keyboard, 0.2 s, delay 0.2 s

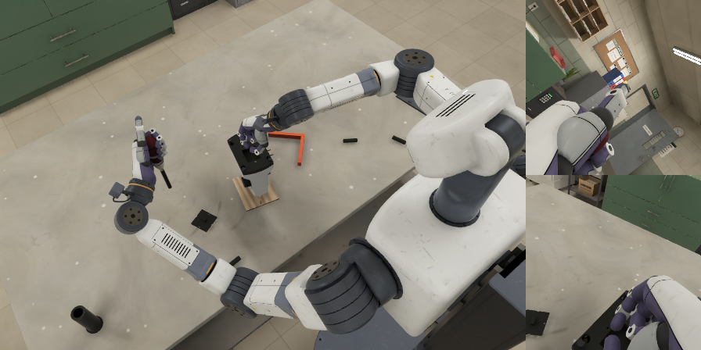R -91 906 730, -24 94 -26, -68 3 73, 0, tips 18 36 106, 18 58 108, 6 44 70, -10 42 64, -21 39 59. L -265 739 659, 77 -19 61, 63 14 -76, 0, tips 69 -93 79, 22 -38 76, 5 -33 69, -11 -29 62, -29 -42 73. Base. Camera 1165, -5 81 58, 100 6 0

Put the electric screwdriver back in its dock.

R> d39 r5 w16 i1 q1 l2 z10 thumb 0 -3 0 index 0 2 0 middle 0 0 1 ring 0 -1 1 L> a35 f8 s31 q7 ring 0 1 -1
